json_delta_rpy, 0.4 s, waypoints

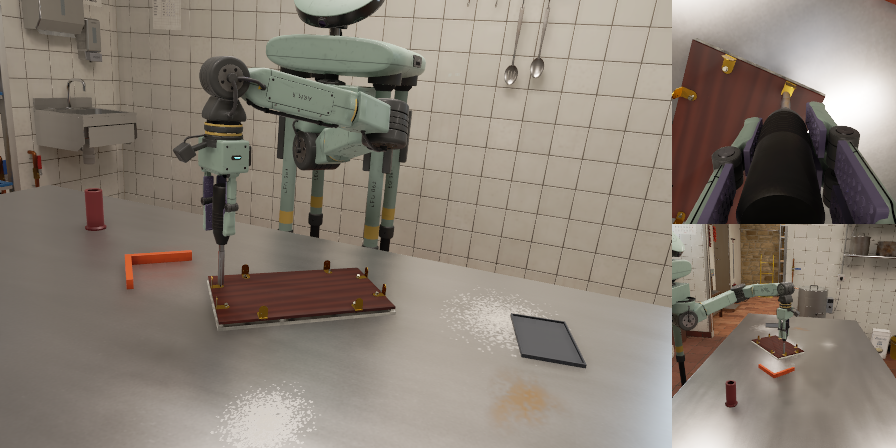R 765 38 139, 2 1 -100, -47 -88 -2, 34. Base. Camera 1494 493 403, -91 -30 -29, -34 94 8

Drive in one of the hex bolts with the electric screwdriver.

{"arm": {"position": {"x": -0.5, "y": 0.0, "z": -4.3}, "rotation": {"roll": 0.2, "pitch": 0.1, "yaw": 0.0}, "grip": 0.00}, "base": {"forward": 0.0, "left": 0.1, "turn_left": 0.0}}
